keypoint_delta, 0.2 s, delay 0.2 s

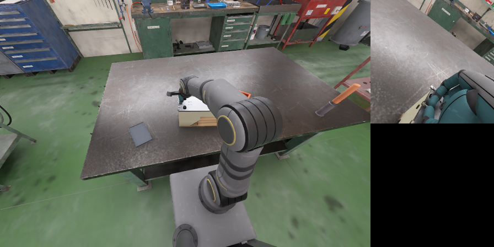R -27 487 509, -15 99 -4, -2 3 100, 0, tips 15 32 89, 16 45 90, 5 36 59. Base. Camera 1389, 0 80 59, 100 0 0

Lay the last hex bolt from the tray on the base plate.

R499488499501500496501501505t500496502i499505501m500500501 B500500500
